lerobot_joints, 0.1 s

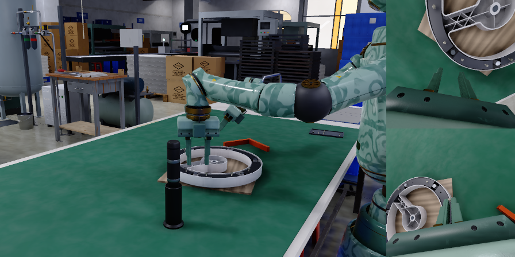R joints 58 4 -49 81 47 -91 71, 641 10 90, 58 22 -79, 15 -97 -16, 6. L joints 79 39 -62 65 108 -117 -9, 612 341 97, -1 1 -100, -93 -36 1, 38. Torso joints 258. Base. Camera 362 1194 417, 29 -92 -25, -95 -30 1
{"right_j1.pos": 58.3, "right_j2.pos": 4.0, "right_j3.pos": -48.8, "right_j4.pos": 81.1, "right_j5.pos": 46.7, "right_j6.pos": -91.0, "right_j7.pos": 71.4, "right_grip.pos": 5, "left_j1.pos": 79.4, "left_j2.pos": 38.7, "left_j3.pos": -62.5, "left_j4.pos": 64.6, "left_j5.pos": 108.2, "left_j6.pos": -117.0, "left_j7.pos": -8.7, "left_grip.pos": 34, "t1.pos": 258.3, "forward.pos": 0.0, "left.pos": 0.0, "turn_left.pos": 0.0}

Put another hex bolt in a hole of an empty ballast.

{"right_j1.pos": 63.5, "right_j2.pos": -1.5, "right_j3.pos": -52.9, "right_j4.pos": 69.8, "right_j5.pos": 42.8, "right_j6.pos": -85.1, "right_j7.pos": 64.2, "right_grip.pos": 0, "left_j1.pos": 79.4, "left_j2.pos": 38.7, "left_j3.pos": -62.4, "left_j4.pos": 64.6, "left_j5.pos": 108.2, "left_j6.pos": -117.0, "left_j7.pos": -8.8, "left_grip.pos": 34, "t1.pos": 258.3, "forward.pos": -0.1, "left.pos": -0.2, "turn_left.pos": 0.0}
